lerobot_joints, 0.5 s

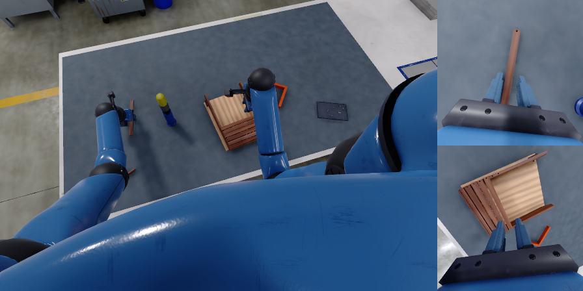R joints 5 2 116 0 -104 90, 482 -253 185, 25 -2 -97, 97 -8 25, 24. L joints 7 27 49 8 -54 161, 667 260 27, 41 -6 -91, -16 -99 -1, 32. Torso joints 740. Base. Camera 84 -16 880, 35 -10 -93, -28 -96 0
{"right_j1.pos": 5.4, "right_j2.pos": 2.2, "right_j3.pos": 116.3, "right_j4.pos": 0.2, "right_j5.pos": -103.8, "right_j6.pos": 89.5, "right_grip.pos": 26, "left_j1.pos": 6.6, "left_j2.pos": 27.5, "left_j3.pos": 49.4, "left_j4.pos": 7.6, "left_j5.pos": -53.9, "left_j6.pos": 161.1, "left_grip.pos": 34, "t1.pos": 739.7, "forward.pos": 0.0, "left.pos": 0.0, "turn_left.pos": 0.0}

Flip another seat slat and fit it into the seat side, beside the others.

{"right_j1.pos": 5.4, "right_j2.pos": 2.2, "right_j3.pos": 116.3, "right_j4.pos": 0.2, "right_j5.pos": -103.8, "right_j6.pos": 89.5, "right_grip.pos": 26, "left_j1.pos": 6.9, "left_j2.pos": 27.7, "left_j3.pos": 47.0, "left_j4.pos": 8.0, "left_j5.pos": -51.8, "left_j6.pos": 160.3, "left_grip.pos": 9, "t1.pos": 739.7, "forward.pos": 0.0, "left.pos": 0.1, "turn_left.pos": 0.0}
